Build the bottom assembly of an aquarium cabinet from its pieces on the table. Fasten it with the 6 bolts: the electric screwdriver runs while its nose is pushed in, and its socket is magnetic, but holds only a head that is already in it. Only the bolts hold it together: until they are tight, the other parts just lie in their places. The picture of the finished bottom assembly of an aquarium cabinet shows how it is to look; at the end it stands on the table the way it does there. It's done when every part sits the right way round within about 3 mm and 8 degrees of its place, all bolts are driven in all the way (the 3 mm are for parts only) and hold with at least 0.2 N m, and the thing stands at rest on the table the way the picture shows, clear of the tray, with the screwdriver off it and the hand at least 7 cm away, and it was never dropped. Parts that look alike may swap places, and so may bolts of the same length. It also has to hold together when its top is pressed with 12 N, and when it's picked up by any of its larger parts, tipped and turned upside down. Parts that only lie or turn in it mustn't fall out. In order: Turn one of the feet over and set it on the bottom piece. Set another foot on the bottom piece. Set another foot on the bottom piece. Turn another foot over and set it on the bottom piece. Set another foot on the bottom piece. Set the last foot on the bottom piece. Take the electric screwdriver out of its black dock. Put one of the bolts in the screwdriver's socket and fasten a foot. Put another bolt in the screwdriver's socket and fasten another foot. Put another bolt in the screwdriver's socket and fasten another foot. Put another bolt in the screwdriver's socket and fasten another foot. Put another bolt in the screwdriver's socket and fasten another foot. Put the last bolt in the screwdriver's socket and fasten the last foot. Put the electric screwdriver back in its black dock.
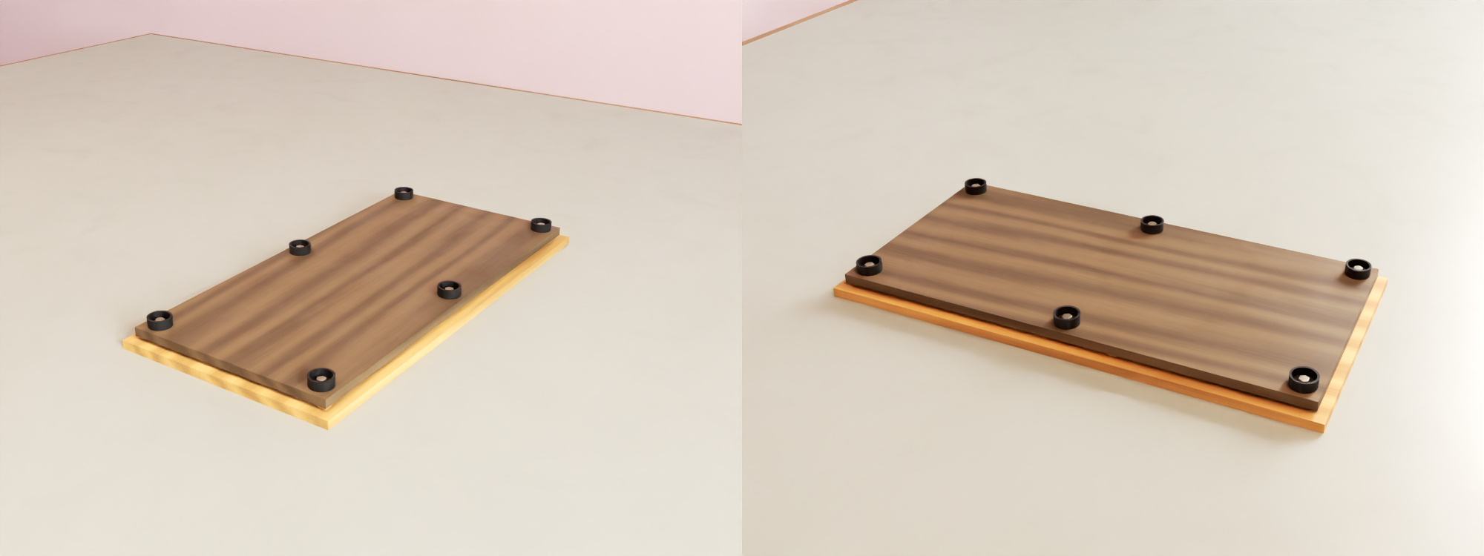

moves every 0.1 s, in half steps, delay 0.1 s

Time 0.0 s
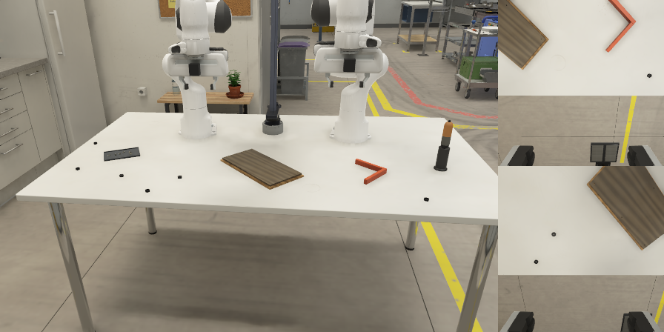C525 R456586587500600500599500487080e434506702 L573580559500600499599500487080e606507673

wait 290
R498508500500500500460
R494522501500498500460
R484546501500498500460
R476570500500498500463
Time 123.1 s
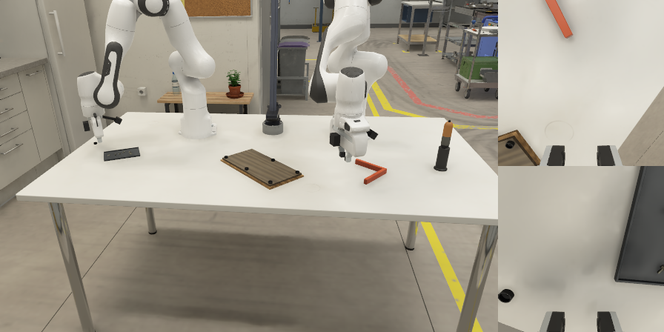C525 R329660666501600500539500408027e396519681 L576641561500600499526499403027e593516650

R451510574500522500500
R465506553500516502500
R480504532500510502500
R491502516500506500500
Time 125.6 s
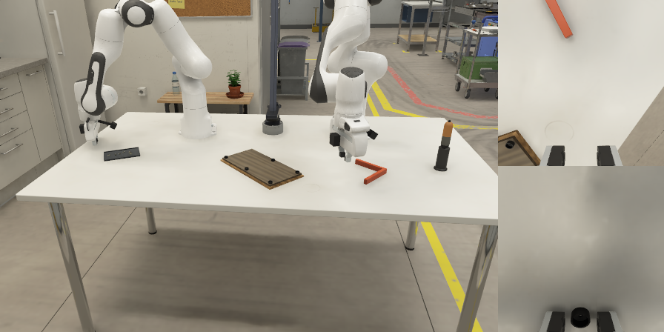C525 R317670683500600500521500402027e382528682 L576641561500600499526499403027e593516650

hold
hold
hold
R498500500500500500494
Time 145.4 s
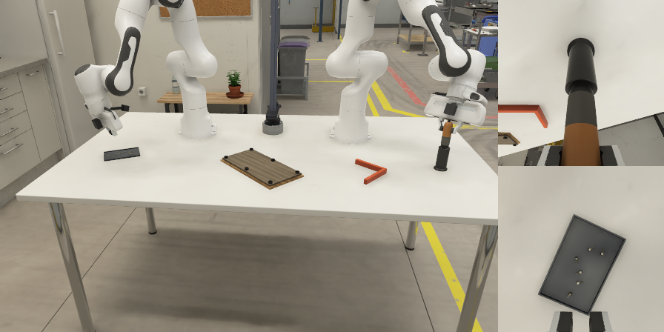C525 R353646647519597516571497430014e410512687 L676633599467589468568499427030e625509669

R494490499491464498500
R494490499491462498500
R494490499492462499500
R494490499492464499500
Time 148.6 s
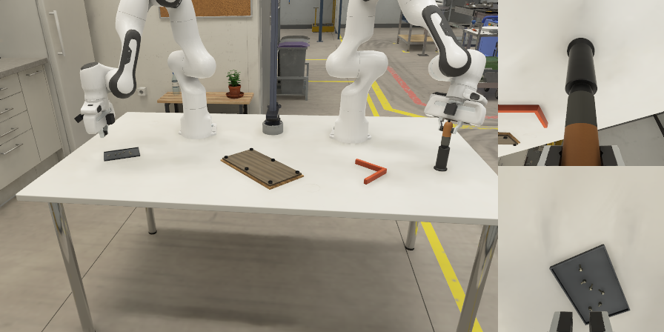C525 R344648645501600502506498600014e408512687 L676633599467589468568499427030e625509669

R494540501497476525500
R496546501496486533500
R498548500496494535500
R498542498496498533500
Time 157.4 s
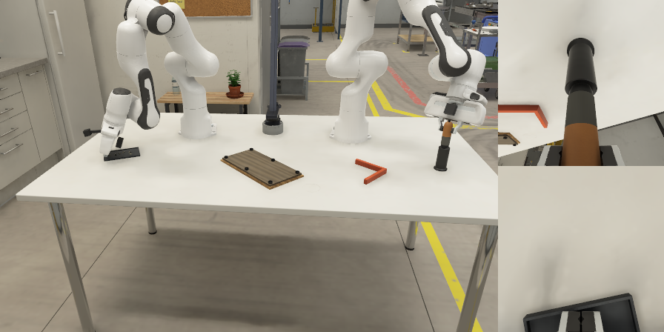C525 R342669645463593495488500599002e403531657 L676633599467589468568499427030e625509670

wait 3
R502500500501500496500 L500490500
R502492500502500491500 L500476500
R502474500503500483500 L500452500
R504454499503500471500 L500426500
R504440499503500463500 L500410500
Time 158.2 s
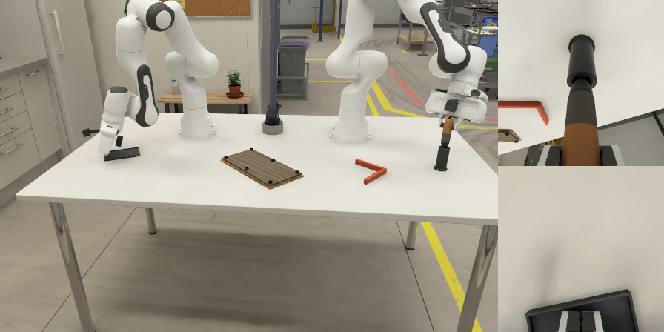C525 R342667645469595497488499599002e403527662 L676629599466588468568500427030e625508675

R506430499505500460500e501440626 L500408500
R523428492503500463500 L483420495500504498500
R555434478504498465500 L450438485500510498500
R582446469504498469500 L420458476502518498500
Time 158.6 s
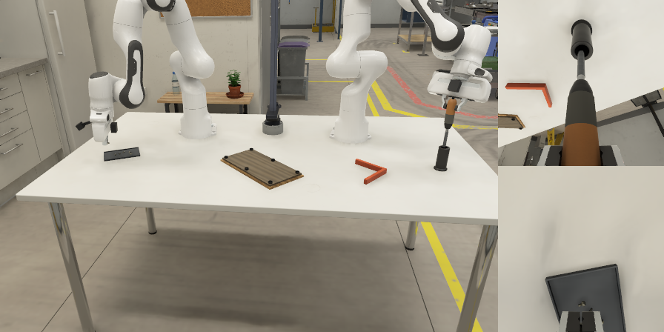C525 R345654644494600500488500599002e403514685 L675610599466589468568499427030e623507694

R595452462503500475500 L407470473502520498500
R600458459504500477500 L401476472502520498500
R604462456504500479500 L397478470502522498500
R606470458504500479500 L395480473502522500500
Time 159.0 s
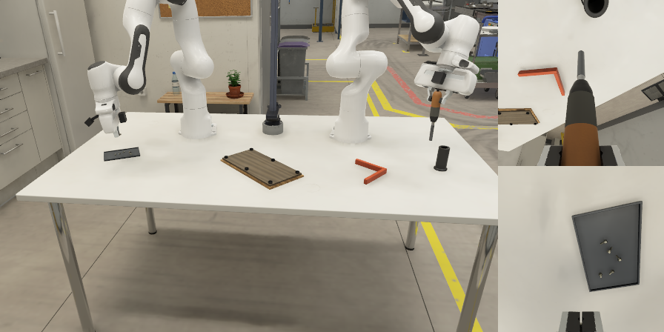C525 R363644636512599502488500599002e415509692 L656603593465590473558499419030e620508702

R606474458502498479500 L396484475500522500500
R606480458502498477500 L396486479500522500500
R606484456502500477500 L395488481502522500500
R606490458502500477500 L393490483502522500500
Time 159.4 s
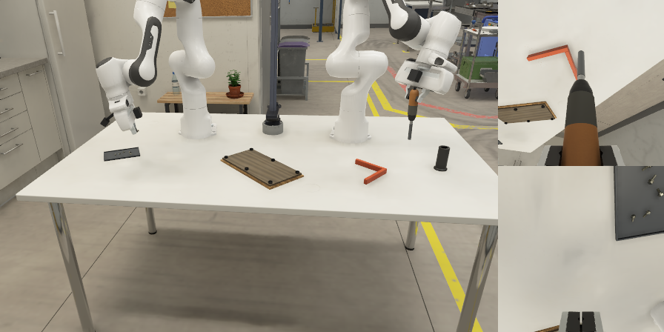C525 R385638627526596504487499599002e423507694 L634600588462591481544499410030e620508703

R608492459502500477500 L393492485500522500500
R608496459502500477500 L394494487500522500500
R608498457502500479500 L394494489500522500500
R608498456504500479500 L393494492500522502500
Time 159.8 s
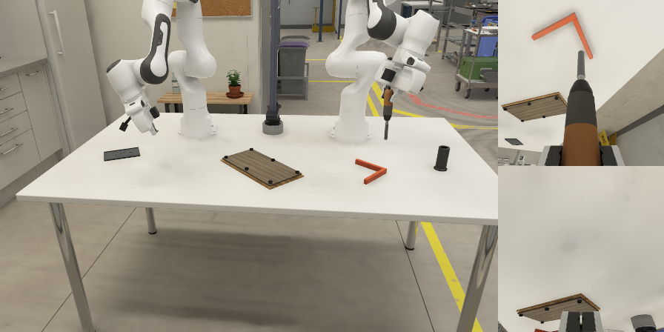C525 R407637619540591506487500599002e426508692 L611598585461591488529500404030e620508702

R608500456504500477500 L393496495500522502500
R608502456502500477500 L391496496500522502500
R608506457502500477500 L392494498500520502500
R608506456502500477500 L392494502500520502500
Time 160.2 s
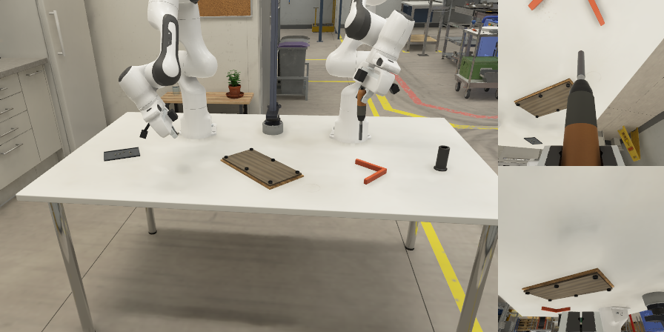C525 R429637610553584508487499599002e426509686 L588597584459591495513500401030e619507697

R608510458502500477500 L393494506500520502500
R608512457500500480500 L392492508501520504500
R608514457500500480500 L392492512501518504500
R608514457502500479500e487530443 L395492514499518504500
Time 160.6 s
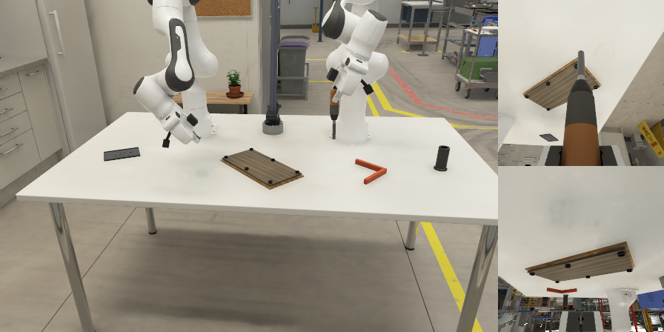C525 R452639600565575510486499599002e425513676 L565596585458591502499501400030e616506691

R607516462502502479500 L393490516499518504500
R608516468501502482500 L394490520501518504500
R611514475501500486500 L394492522501516504500
R607512486500500490500 L395494524501516504500
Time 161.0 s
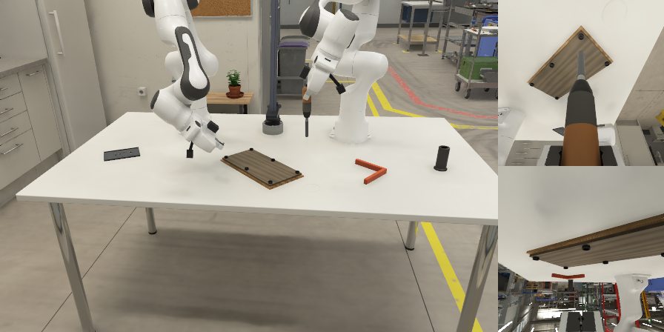C525 R474642592575565511486499599002e424519664 L542595589457590508485501401030e612506685

R597508496499502494500 L393494524501516504500
R576504504499502496500 L393496518499514504500
R552500505 L394504510499512504500
R527500503 L401514502500508502500
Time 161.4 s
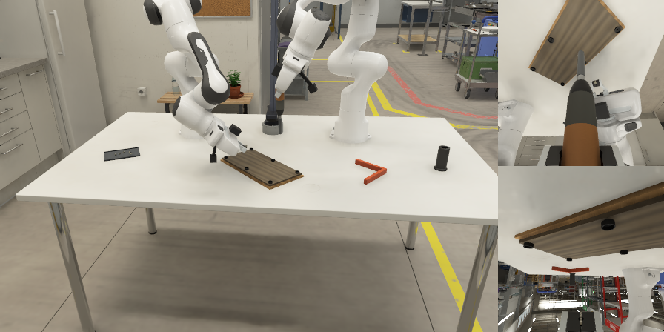C525 R494643591578561511486500599002e427524658 L519594594456589513474501403030e605506679

L411518494500504502500
L433518492
R500500500 L458514492
L479506494
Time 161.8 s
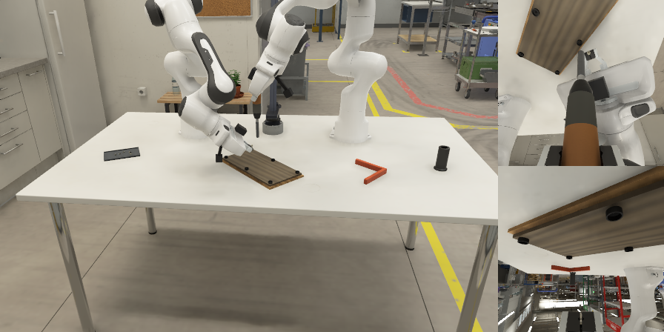C525 R498643591578561511487500599002e428524657 L501597594456589515470501405030e595509670

hold
L500498498
hold
hold
hold
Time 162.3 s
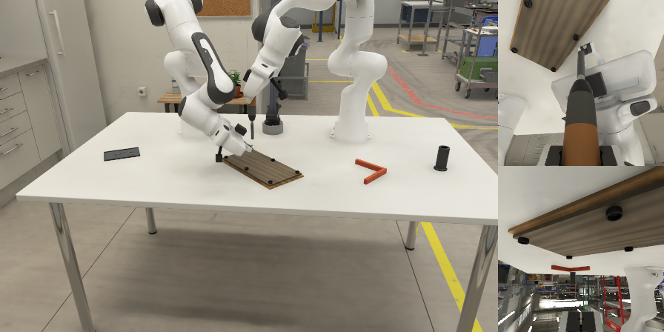C525 R498643591578561511487500599002e428524657 L498598593456588515470501405030e593509668

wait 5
L500500500500498500500
L500500500500492500500
L502500498500484500500
L502502498500476500500
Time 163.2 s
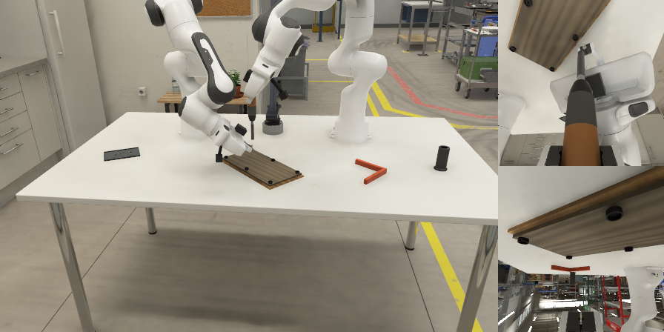C525 R498643591578561511487500599002e428524657 L498598593455588513474501403030e594509668

L500502498498468500500
L500504498498466500500
L499504496498464502500
L499506496500464502500
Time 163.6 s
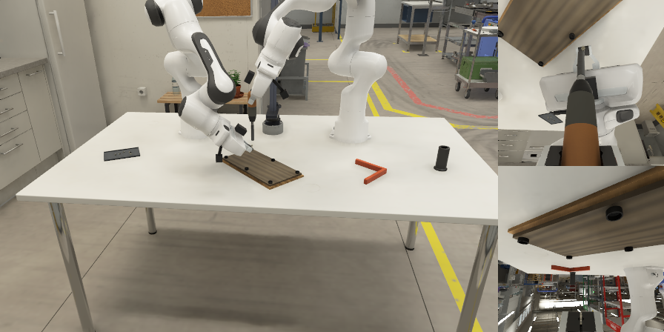C525 R498643591578561511487500599002e428524657 L498599592453588501497500400030e595509671

L498504498498466500500
L499504496498466500500
L500504498500466500500
L502506498500470500500
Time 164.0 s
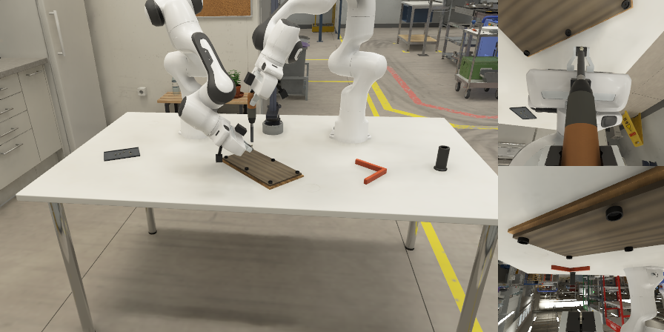C525 R498643591578561511487500599002e428524657 L498600591453588488524500403030e595508672

L500506498498478500500
L500506498498486500500
L500506498500492500500
L500504500
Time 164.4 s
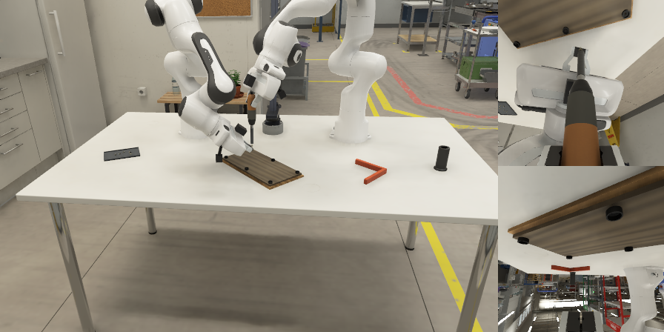C525 R498643591578561511487500599002e428524657 L498602591456588481538499408030e594508672

L500504500
L500502500
L502504500
L502502498
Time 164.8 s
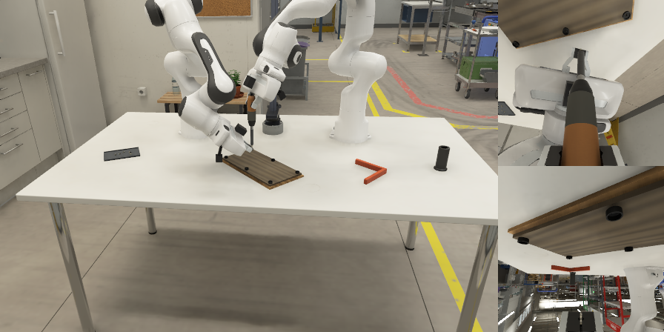C525 R498643591578561511487500599002e428524657 L498603591456588481539500408030e594509672

hold
L504500499
L504500501
L503500504
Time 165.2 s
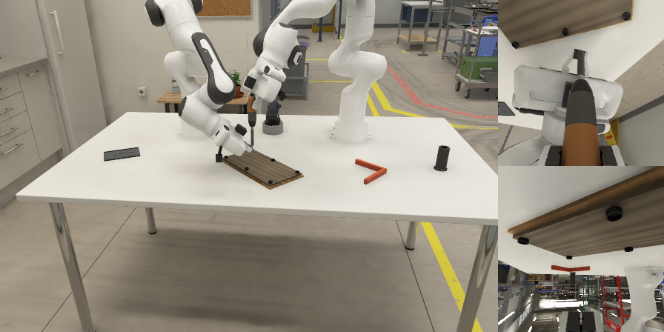C525 R498643591578561511487500599002e428524657 L498603591456588481539500408030e594509671

L499500504
L497500505
L494500501
hold
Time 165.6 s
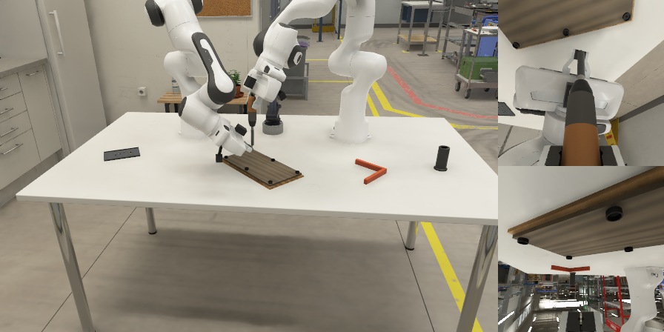C525 R498643591578561511487500599002e428524657 L498603591456588481539500408030e594508672

L498500498
L499500496
hold
L502502500
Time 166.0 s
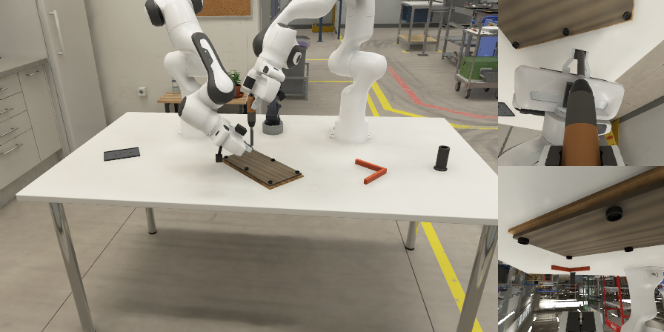C525 R498643591578561511487500599002e428524657 L498603591456588481539500408030e593509671

hold
hold
hold
hold
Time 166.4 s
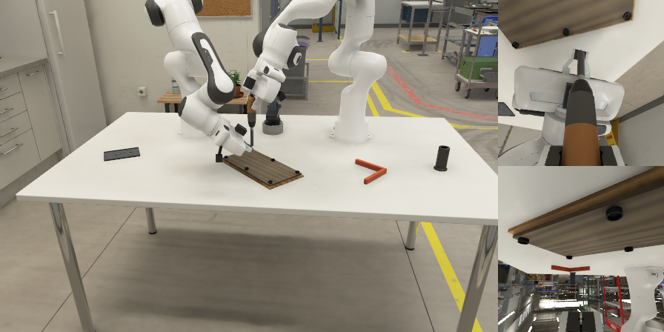C525 R498643591578561511487500599002e428524657 L498604591456588481539500408030e593509671

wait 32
R500500500500500500514
hold
hold
hold
hold
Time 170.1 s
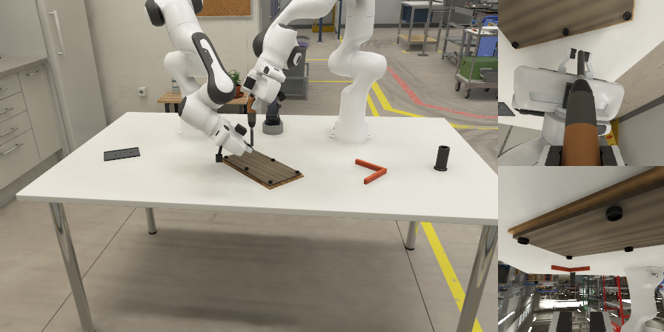C525 R498643591578561511487500599016e428524657 L498604591456588481539500408030e593509671

R490492500 L508494501
R475482497 L518488499
R447474488505504503500 L542500496500502500500
R423472482509510506495 L567520498500504500500
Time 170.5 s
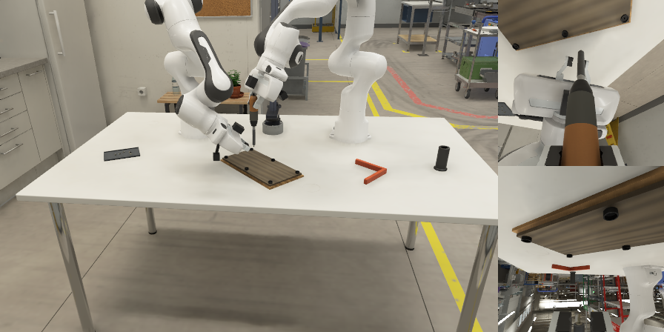C525 R494641591578561511487499599016e428523659 L500603591456588481539500408030e594508672

R410484476516516511500 L585536496500506500500
R408500474521520514500 L589536496500506500500
R409512472523524516500 L593540497502504500500
R411512472523526516500 L595538497502504500500
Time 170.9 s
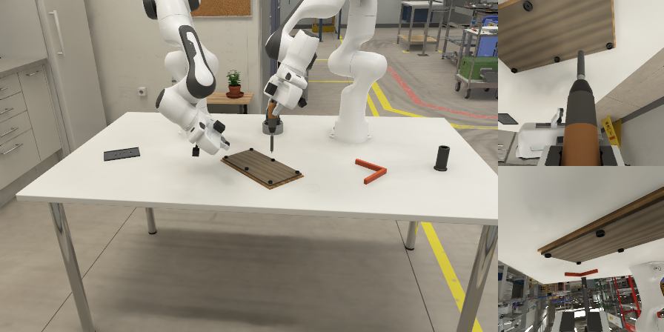C525 R475639586574567509500486599011e425520663 L518610590454587483534499406030e599507675

R414514475523524516500 L591540497502506498500
R413516480521524516500 L580540495500506498500
R412516484521526516500 L558544497
R412514488521526516500 L536546497
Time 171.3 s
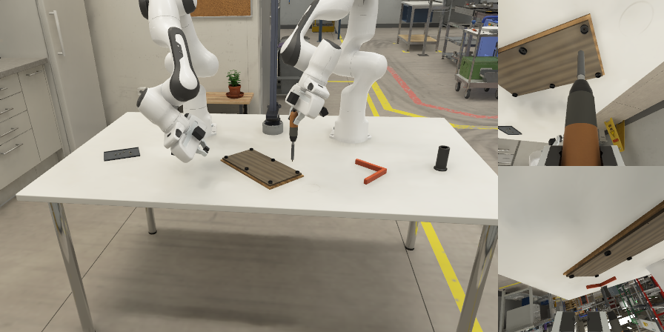C525 R457642581567574508521471593011e421521662 L536619589454587484531499405030e603506676

R413514494519526517500 L516540499
R412514498519526517500 L506528499
R411514502519528515500 L502514500
R412514506519528515500
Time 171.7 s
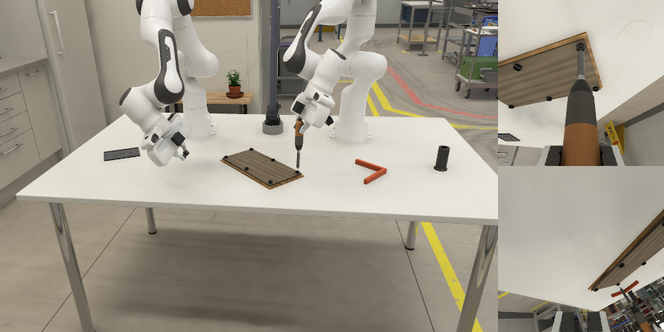C525 R438645580560580507543461581011e419522662 L540626589455588485531499405030e600507672

R413514514517528515500
R414514518517528517500
R415514522515530517500
R415514524515530515500
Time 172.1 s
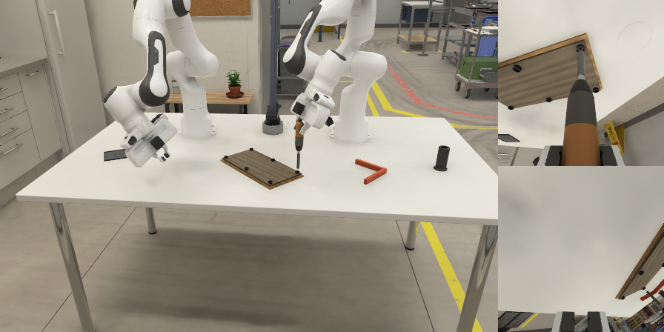C525 R419648583552585506563457564011e416522662 L540626589455588485531499405030e600508672

R418514530515530515500
R421514535515530515500
R424512541513530516500
R423514545513532516500
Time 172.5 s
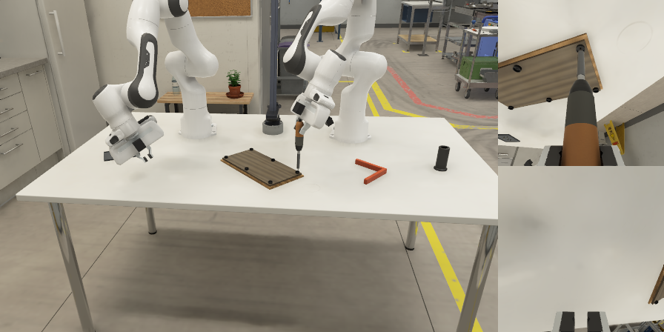C525 R400651591542590504582460540011e413521665 L540626589455588485531499405030e600508672

R428516548513532516500
R434516551511532514500
R439514554511532514500
R440516558509532515500
